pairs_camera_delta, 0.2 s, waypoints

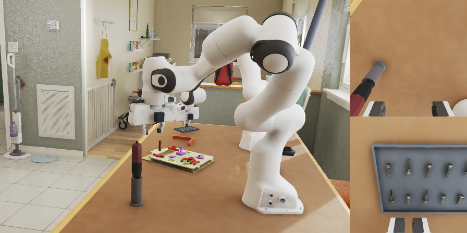R 71 55 2294, -4 98 21, 79 -10 61, 9. L -87 56 1340, -4 97 22, 79 -10 60, 52. Camera 590, 4 -98 -22

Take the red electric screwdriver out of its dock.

R: position x=+0 y=-1 z=+0 grip=+1 | L: position x=-31 y=-13 z=-88 rotation rx=-0.4 ry=-0.5 rz=-0.1
